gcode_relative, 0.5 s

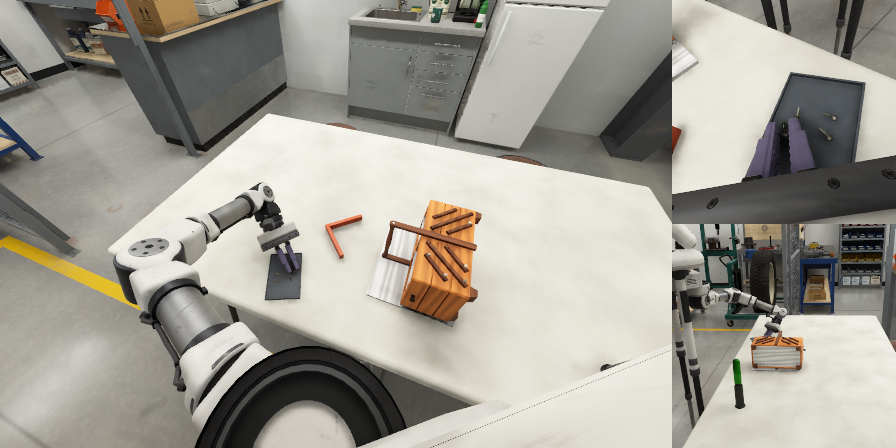R 655 -5 18, -76 -21 -61, -27 96 0, 12. Base. Head -16 49. Camera 245 -21 658, 63 -18 -76, -27 -96 0

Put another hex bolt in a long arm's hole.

G91 G1 X-0.2 Y-0.4 Z0.0 A0.0 B0.0 C0.0 S3.5
